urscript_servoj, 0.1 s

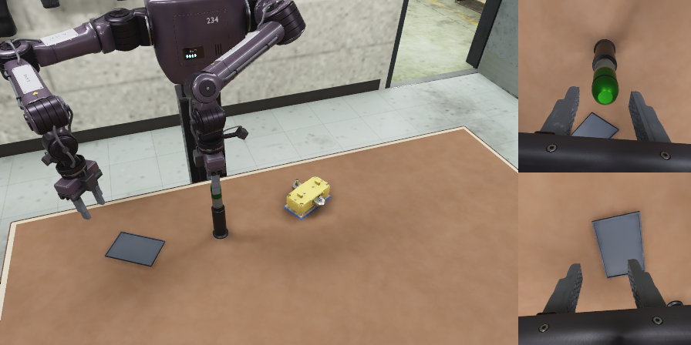R joints 85 75 -90 96 -79 2 61, 470 -401 941, 8 11 -99, -77 64 0, 48. L joints 106 -6 -115 70 -68 24 79, 508 -78 970, 0 -3 -100, 100 1 0, 52. Torso joints 756. Base. Camera 1359 -214 1736, -72 23 -65, 31 95 -1
servoj([1.4832, 1.3034, -1.5660, 1.6706, -1.3723, 0.0344, 1.0640]) # right
rq_move(144) # right
servoj([1.8567, -0.1108, -2.0093, 1.2251, -1.1815, 0.4224, 1.3732]) # left
rq_move(134) # left
set_torso([0.756])
set_base([0.000, 0.000, 0.0000])

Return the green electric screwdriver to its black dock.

rq_move(123) # right
servoj([1.8966, -0.1031, -1.9843, 1.2302, -1.2181, 0.4529, 1.3633]) # left
set_base([0.000, 0.000, -0.0003])
